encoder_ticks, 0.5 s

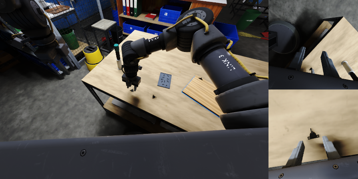R joints 99 -2 -115 93 -65 7 34, 478 -3 47, 0 0 -100, -47 -88 0, 46. L joints 136 39 -121 120 -73 30 72, 448 291 277, 0 1 -100, 100 -6 0, 40. Torso joints 656. Base. Camera 120 -3 578, 54 -3 -84, -5 -100 0
3175,2021,744,3111,1312,2133,2430,46,3600,2493,668,3411,1214,2391,2868,40,656,0,0,2048

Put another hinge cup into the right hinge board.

3139,2016,725,3090,1327,2106,2415,46,3600,2493,668,3411,1214,2391,2869,40,656,0,0,2048
